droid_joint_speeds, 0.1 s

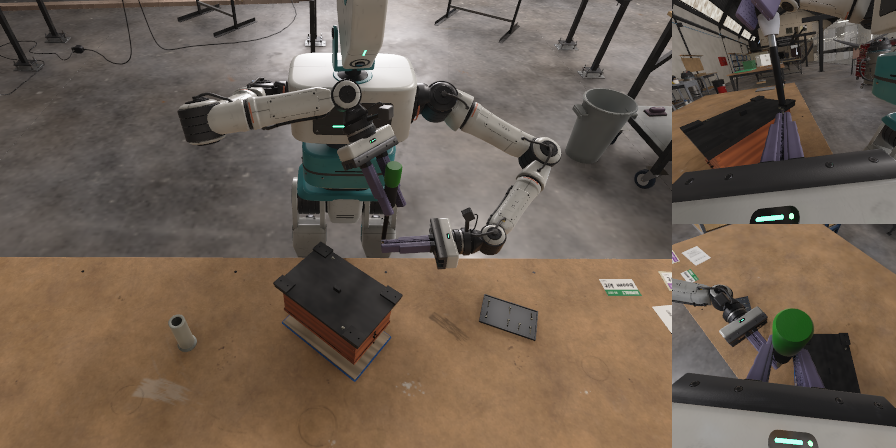R joints 111 19 -79 117 -100 76 -118, 415 84 1123, 49 43 -76, 66 -75 0, 30. L joints 52 64 -74 104 -16 50 -103, 406 84 972, 0 -99 -10, -100 0 0, 2. Torso joints 344. Base. Camera 1087 -64 1767, -69 2 -72, 1 100 2

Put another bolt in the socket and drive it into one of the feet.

[-0.02, 0.00, -0.02, 0.01, -0.02, -0.01, 0.01, 1.00, 0.00, 0.00, 0.00, 0.00, 0.00, 0.00, 0.00, 1.00, 0.000, 0.000, 0.000, 0.00]
